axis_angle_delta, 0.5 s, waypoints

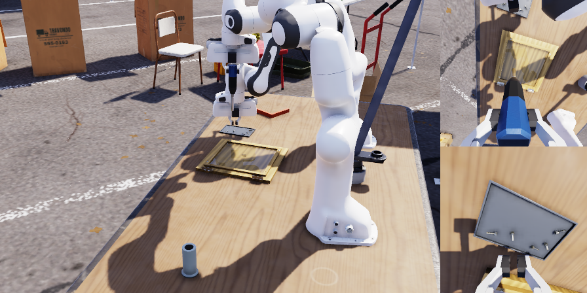R 544 -293 56, 0 0 -100, -94 -33 0, 9. L 495 -67 371, 0 -1 -100, -98 -18 0, 32. Camera 34 1705 901, 25 -87 -43, -96 -28 0

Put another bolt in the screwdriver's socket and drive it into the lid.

right position: 0.0 0.0 0.0; gripper: 0.9
left position: 0.3 -3.2 0.0; rotation: -0.40 0.91 -0.12 0.2; gripper: 0.0
